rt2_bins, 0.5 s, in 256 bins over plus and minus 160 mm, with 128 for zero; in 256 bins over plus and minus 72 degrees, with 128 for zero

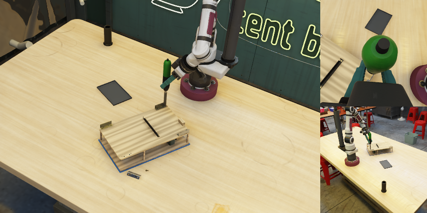R 259 -34 191, 1 -56 -83, -100 -1 0, 30. Camera 1498 624 1301, -66 -36 -66, -52 85 5

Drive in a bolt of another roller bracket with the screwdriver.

0 128 128 129 128 128 123 255
